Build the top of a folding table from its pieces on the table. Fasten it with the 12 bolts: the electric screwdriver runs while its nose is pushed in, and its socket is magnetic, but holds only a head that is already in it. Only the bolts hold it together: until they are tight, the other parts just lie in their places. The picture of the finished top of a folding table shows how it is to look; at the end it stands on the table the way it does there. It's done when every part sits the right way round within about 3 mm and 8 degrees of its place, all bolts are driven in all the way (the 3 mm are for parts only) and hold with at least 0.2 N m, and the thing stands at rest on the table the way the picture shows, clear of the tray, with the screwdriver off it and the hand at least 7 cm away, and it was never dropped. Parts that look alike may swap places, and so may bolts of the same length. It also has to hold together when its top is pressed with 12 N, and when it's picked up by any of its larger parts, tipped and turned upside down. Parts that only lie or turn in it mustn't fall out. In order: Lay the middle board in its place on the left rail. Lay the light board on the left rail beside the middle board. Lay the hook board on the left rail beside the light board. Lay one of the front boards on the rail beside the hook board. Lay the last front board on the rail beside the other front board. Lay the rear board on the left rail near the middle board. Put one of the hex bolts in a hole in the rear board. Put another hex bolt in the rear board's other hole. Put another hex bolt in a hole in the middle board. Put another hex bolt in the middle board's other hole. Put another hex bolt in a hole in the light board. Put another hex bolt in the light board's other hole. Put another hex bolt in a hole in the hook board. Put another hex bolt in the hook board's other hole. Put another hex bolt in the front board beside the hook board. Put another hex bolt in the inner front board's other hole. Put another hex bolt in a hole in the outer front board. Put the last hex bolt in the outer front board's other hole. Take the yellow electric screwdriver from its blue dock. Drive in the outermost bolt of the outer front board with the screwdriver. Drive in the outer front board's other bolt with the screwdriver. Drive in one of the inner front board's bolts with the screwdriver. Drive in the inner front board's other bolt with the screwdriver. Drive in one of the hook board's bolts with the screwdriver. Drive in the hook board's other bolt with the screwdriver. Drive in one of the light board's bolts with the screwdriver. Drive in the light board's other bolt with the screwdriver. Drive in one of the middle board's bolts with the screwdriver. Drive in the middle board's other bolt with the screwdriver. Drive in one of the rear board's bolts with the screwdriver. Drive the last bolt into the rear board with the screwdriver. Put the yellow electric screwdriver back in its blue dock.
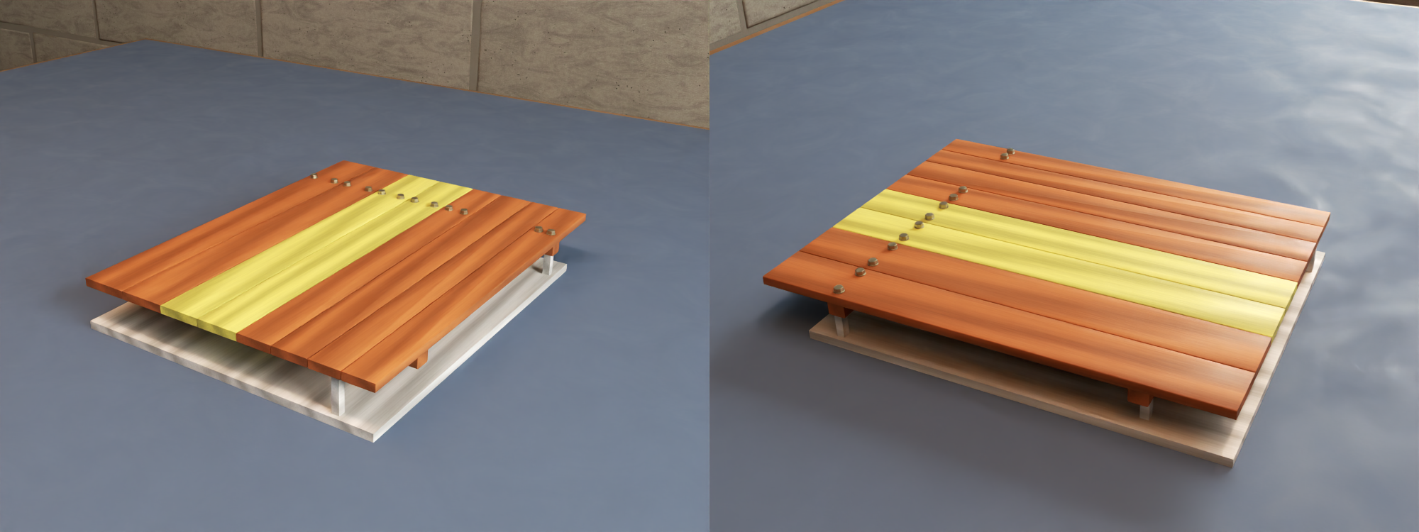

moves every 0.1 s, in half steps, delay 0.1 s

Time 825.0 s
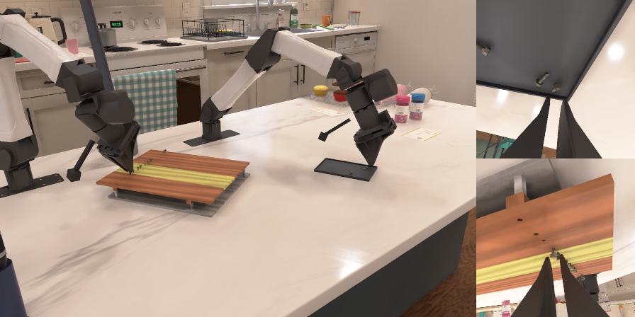C522 R429603482530577556413499549010 L588613500536591482543501590012

L496518498500500503500
L494518500501500504500
L494524500
L492528499501500504500
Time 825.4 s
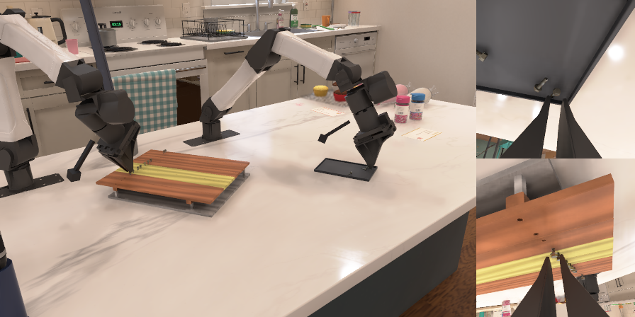C522 R429603482530577556413499549010 L588614499536591482543501590012

L490530498502500506500
L492532497
hold
hold
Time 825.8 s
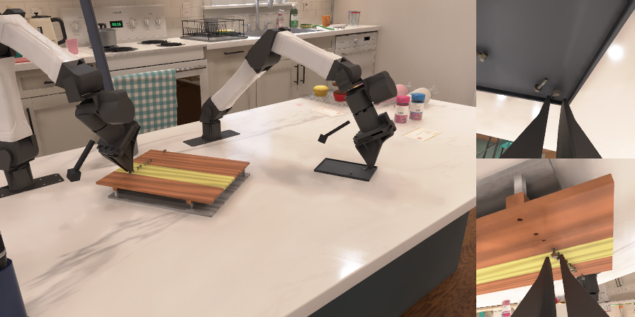C522 R429603482530577556413499549010 L587614499536591482543501590012

hold
L489532496
hold
hold
